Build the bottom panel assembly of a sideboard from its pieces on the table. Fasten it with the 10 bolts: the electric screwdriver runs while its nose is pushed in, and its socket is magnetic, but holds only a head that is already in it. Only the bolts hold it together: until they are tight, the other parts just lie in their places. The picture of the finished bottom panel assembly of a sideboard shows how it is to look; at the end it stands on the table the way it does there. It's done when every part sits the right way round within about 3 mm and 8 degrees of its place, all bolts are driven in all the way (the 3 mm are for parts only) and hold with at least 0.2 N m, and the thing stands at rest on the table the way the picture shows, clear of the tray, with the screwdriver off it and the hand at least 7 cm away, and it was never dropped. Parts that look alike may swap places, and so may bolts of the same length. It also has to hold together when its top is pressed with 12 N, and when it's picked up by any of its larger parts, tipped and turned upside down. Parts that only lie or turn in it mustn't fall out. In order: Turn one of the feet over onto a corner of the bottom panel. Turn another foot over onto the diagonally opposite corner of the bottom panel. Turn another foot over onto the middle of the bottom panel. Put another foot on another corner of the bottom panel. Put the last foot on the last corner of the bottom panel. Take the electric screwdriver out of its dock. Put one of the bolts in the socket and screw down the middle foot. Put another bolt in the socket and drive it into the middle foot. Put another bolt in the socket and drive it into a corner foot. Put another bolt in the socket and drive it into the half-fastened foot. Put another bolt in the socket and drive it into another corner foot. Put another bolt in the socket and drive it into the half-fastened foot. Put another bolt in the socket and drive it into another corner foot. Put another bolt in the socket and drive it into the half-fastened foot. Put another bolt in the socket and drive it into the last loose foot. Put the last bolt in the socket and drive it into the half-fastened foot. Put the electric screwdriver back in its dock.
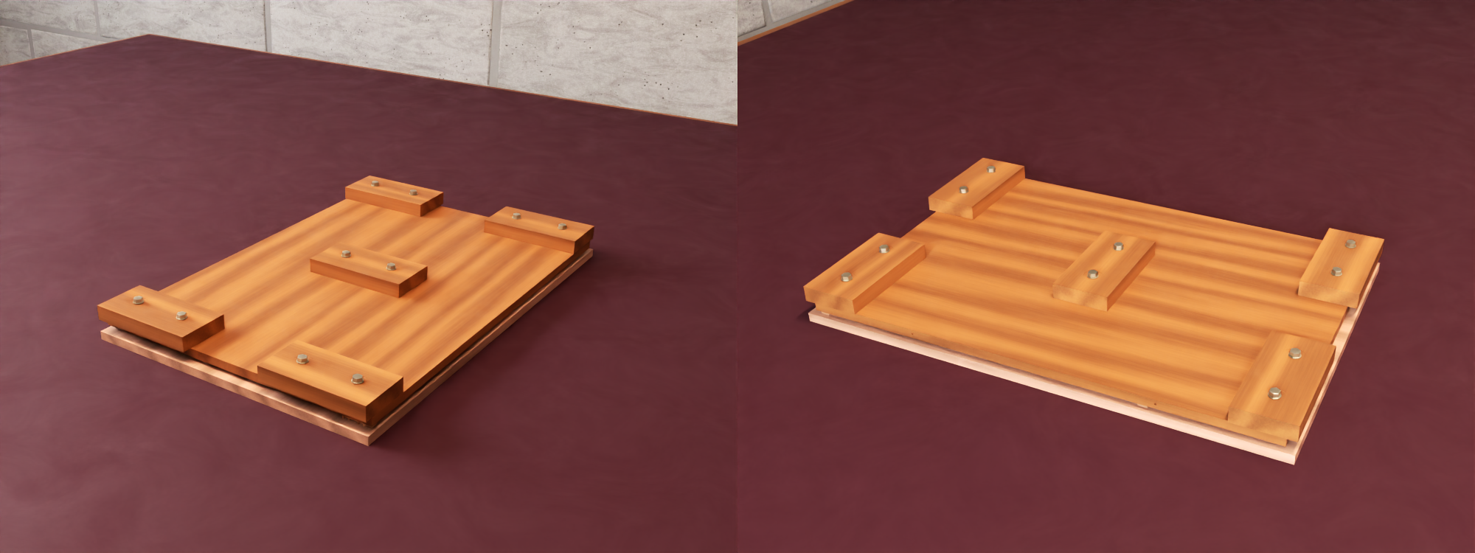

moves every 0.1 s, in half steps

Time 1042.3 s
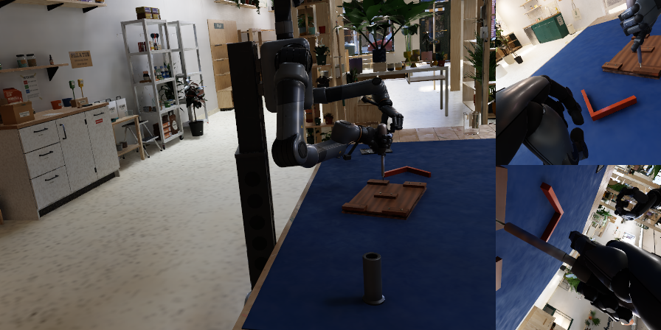C514 R628602654588530462537510592000t567595579i523531575m506527565r488525563e523578581 L645607735481595477453512587000t517463608i525444609m506456575r487460566e559562780

L495510536519478523500
L495512536520476520500
L493512537520474518500
L491512538519472516500
L493512539518472513500
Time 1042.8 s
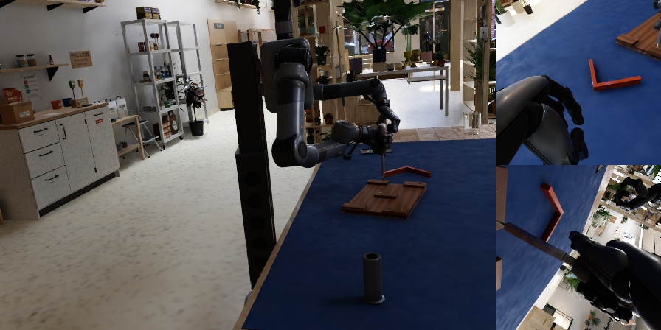C514 R628602654588530462537510592000t567595579i523531575m506527565r488525563e523578581 L643610745467594487433487573000t517463608i525444609m506456575r487460566e557557784

L494512541517470511500
L494512541516468509500
L492512541517468506500
L495512543517468504500
L495512543517468504500
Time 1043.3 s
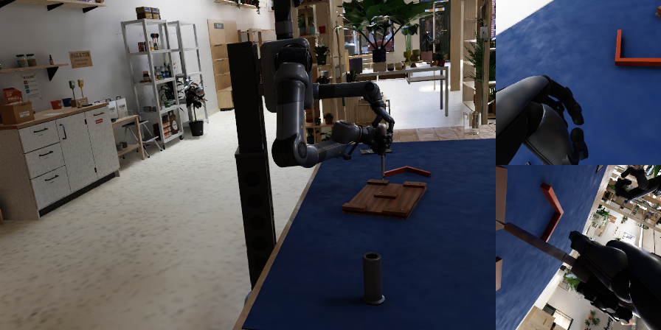C514 R628602654588530462537510592000t567595579i523531575m506527565r488525563e523578581 L642614756464593491416472547000t517463608i525444609m506456575r487460566e552554787

L493514543517466504500
L490512542517466506500
L491512544517468506500
L494514545517468504500
L497516544516468502500
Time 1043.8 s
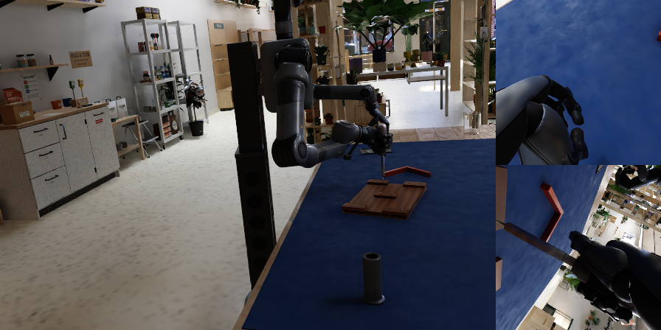C514 R628602654588530462537510592000t567595579i523531575m506527565r488525563e523578581 L640618768462592493408463515000t517463608i525444609m506456575r487460566e547553788

L496516545516468498500
L492516546516468496500
L489514549512468493500
L488516552511468489500
L487516554511468485500
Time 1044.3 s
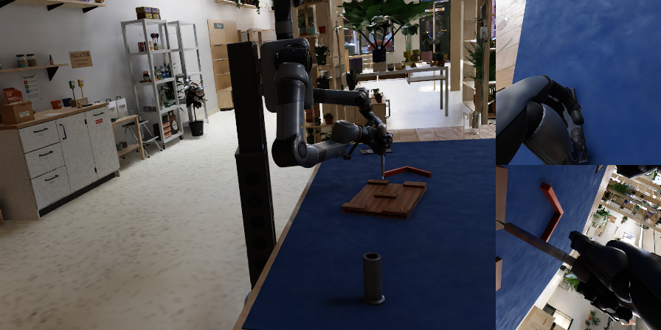C514 R628602654588530462537510592000t567595579i523531575m506527565r488525563e523578581 L638622782469595494407469482000t517463608i525444609m506456575r487460566e541554788

L485516555513468484500
L487516556511468483500
L490516557511468483500
L491520555511470483500
L491526549510472486500
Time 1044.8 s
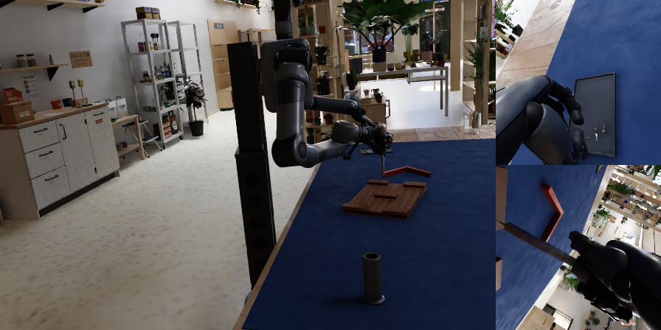C514 R628602654588530462537510592000t567595579i523531575m506527565r488525563e523578581 L635627797486599496413486453000t517463608i525444609m506456575r487460566e532558784

L492530540508478488500
L494528528507484491500
L496524517504490494500
L498520507503494497500
L499514503
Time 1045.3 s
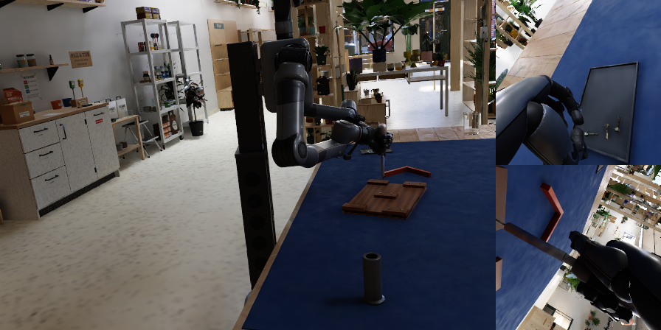C514 R628602654588530462537510592000t567595579i523531575m506527565r488525563e523578581 L634634803491600499419493442000t517463608i525444609m506456575r487460566e530564779

hold
hold
hold
hold
hold
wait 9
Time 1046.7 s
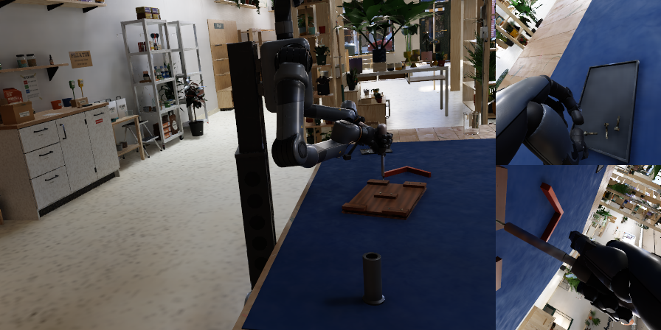C514 R628602654588530462537510592000t567595579i523531575m506527564r488525563e523578581 L634634803492600500419493442000t517463608i525444609m506456575r487460566e530564778

hold
hold
hold
hold
hold
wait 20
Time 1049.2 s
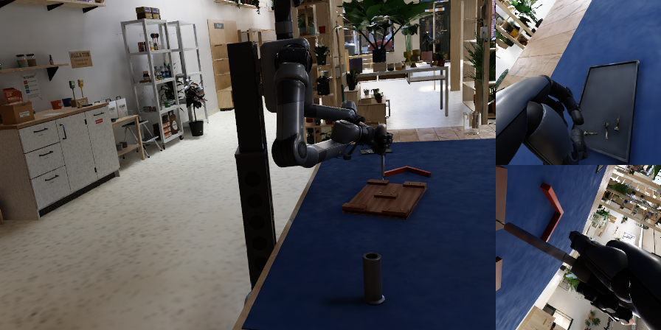C514 R628602654588530462537510592000t567595579i523531575m506527564r488525563e523578581 L634634803492600500419493442000t517463608i525444609m506456575r487460566e530564778

hold
hold
hold
hold
hold
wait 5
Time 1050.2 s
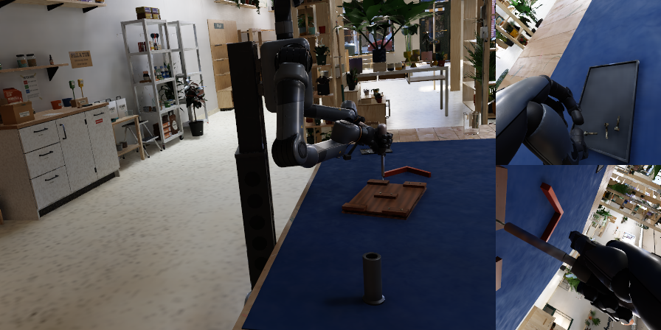C514 R628602654588530462537510592000t567595579i523531575m506527564r488525563e523578581 L634634803492600500419493442000t517463608i525444609m506456575r487460566e530564778

hold
hold
hold
hold
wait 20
R500500500
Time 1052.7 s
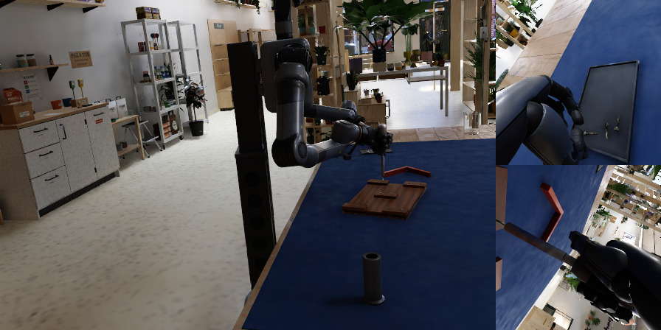C514 R628602654588530462537510592000t567595579i523531575m506527564r488525563e523578581 L634634803492600500419493442000t517463608i525444609m506456575r487460566e530564778

hold
R499502498
R499504498
hold
hold
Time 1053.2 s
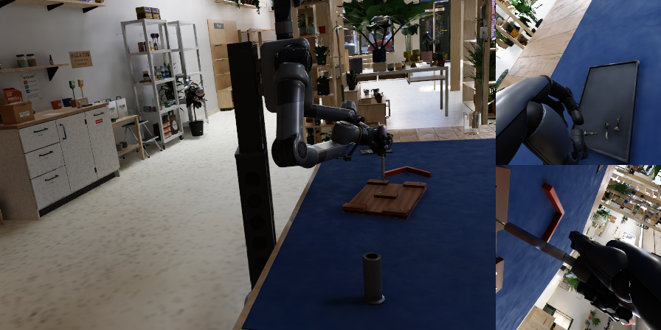C514 R628603654588530462537510592000t567595579i523531575m506527564r488525563e523578581 L634634803492600500419493442000t517463608i525444609m506456575r487460566e530564778

R498500501
R498502501
hold
hold
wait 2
R498500501
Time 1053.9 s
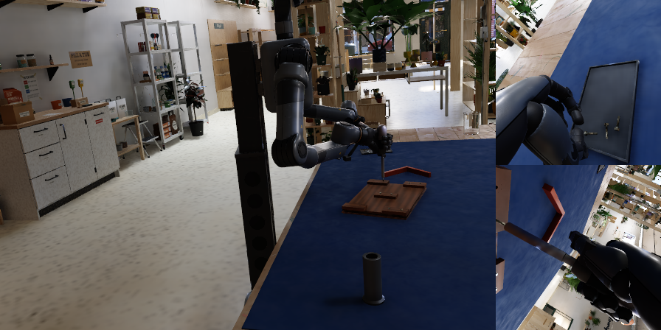C514 R628603654588530462537510592000t567595579i523531575m506527564r488525563e523578581 L634634803492600500419493442000t517463608i525444609m506456575r487460566e530564778

R498504501
R500510500
R502512499
R500508500
R499506498
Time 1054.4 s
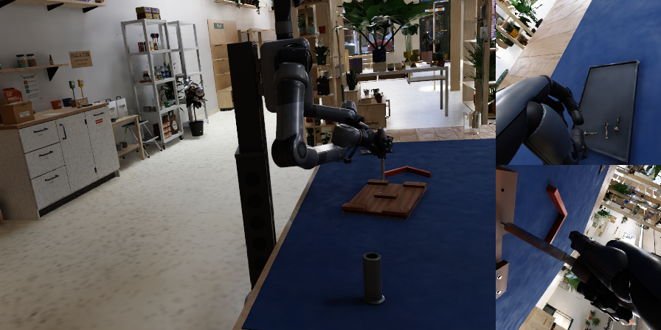C514 R628605654588530462537510592000t567595579i523531575m506527564r488525563e523579582 L634634803491600500419493442000t517463608i525444609m506456575r487460566e530564778

R501506497
R501506497
R500498500
hold
hold
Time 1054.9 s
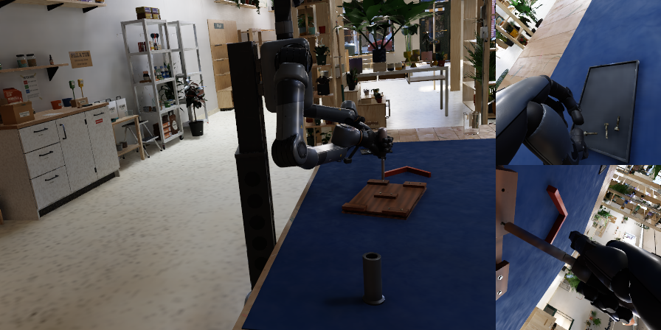C514 R628605654587530462537510593000t567595579i523531575m506527564r488525562e523579582 L634634803491600500419493442000t517463608i525444609m506456575r487460566e530564778

hold
hold
hold
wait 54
R499498498
hold
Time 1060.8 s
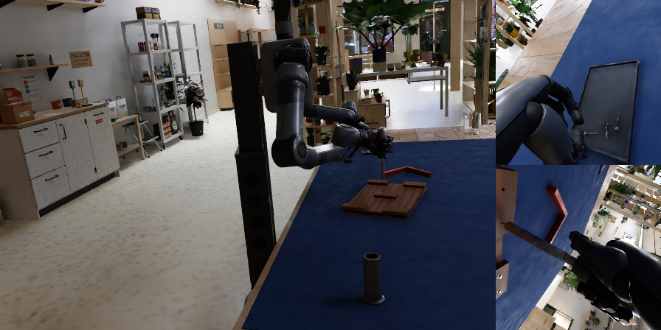C514 R628605653588530462537510592000t567595579i523531575m506527564r488525562e523579582 L634634803492600500419493442000t517463608i525444609m506456575r487460566e530564778

R500498500
R500500500
hold
R499504498
R498506501
R498506501
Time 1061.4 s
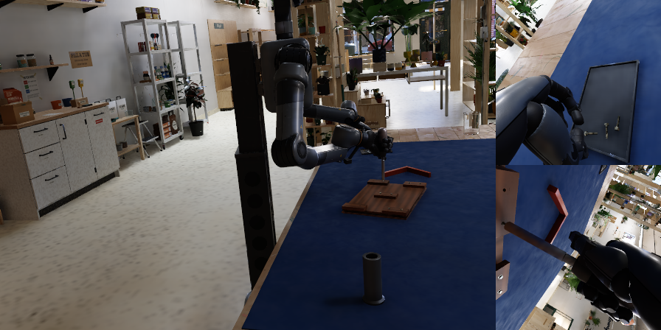C514 R628606654588530462537510592000t567595579i523531575m506527564r488525562e523579582 L634634803492600500418493443000t517463608i525444609m506456575r487460566e530564778

R500498500
hold
hold
hold
hold
